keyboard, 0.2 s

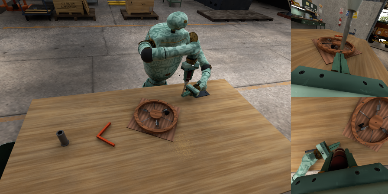R 336 621 915, 4 99 -10, -93 0 -36, 35. L 344 787 924, -82 9 -56, -56 0 83, 2. Base. Camera 1631, 4 66 75, 100 -6 0

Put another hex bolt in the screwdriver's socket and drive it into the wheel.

R> f5 x10 L> x2
